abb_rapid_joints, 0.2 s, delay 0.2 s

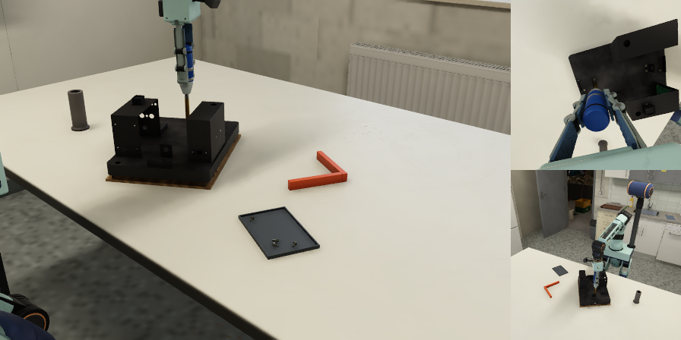R joints -25 42 -34 78 25 67 45, 607 41 182, 0 0 -100, -84 -54 0, 36. Torso joints 311. Base. Camera -203 -953 514, 66 62 -42, 69 -73 0
MoveAbsJ [-25.1,42.4,-34.3,78.2,24.7,67.1,45.1], vmax, fine, tool0;
g_MoveTo 35.8;
Set_torso [310.6];
Set_base [0.0,0.0,0.0];

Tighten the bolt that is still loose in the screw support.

MoveAbsJ [-25.3,42.1,-34.6,78.0,24.5,67.3,45.3], vmax, fine, tool0;
g_MoveTo 1.0;
Set_base [0.0,-0.2,0.0];
